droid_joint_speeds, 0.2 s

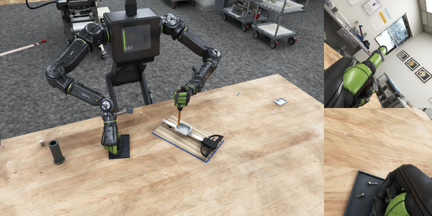R joints 65 49 -88 94 33 -58 94, 569 -252 -3, 10 19 -98, 89 -45 0, 0, tips 18 39 104, 19 55 106, 6 43 70, -10 40 62, -21 40 56. L joints 53 39 -69 94 49 14 100, 552 2 245, -1 -99 13, -99 -1 -16, 0, tips 68 -94 80, 22 -37 72, 5 -31 65, -11 -29 64, -29 -43 74. Torso joints 363. Base. Camera 1404 -378 907, -73 30 -62, 37 93 1

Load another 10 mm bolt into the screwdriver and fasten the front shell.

[0.00, 0.00, 0.00, 0.00, 0.00, 0.00, 0.00, 1.00, 0.001, 0.013, -0.004, 0.003, -0.011, -0.004, 0.000, -0.001, -0.006, 0.000, 0.000, -0.007, -0.001, -0.001, -0.005, 0.00, 0.00, 0.00, 0.00, 0.00, 0.00, 0.00, 1.00, 0.000, 0.000, 0.000, 0.000, 0.000, 0.000, 0.000, 0.000, 0.000, 0.000, 0.000, 0.000, 0.000, 0.000, 0.000, 0.000, 0.000, 0.000, 0.00]
